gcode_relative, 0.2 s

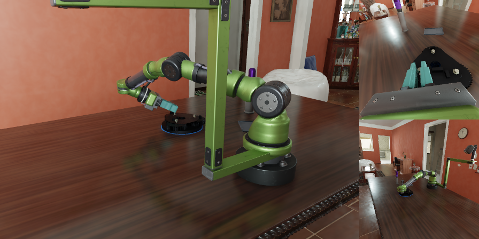R 487 8 826, -35 -82 -46, -93 36 6, 13. Camera -494 604 1175, 80 -51 -33, -54 -84 0

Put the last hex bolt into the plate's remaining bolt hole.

G91 G1 X1.0 Y0.4 Z0.2 A0.0 B0.0 C0.0 S0.4
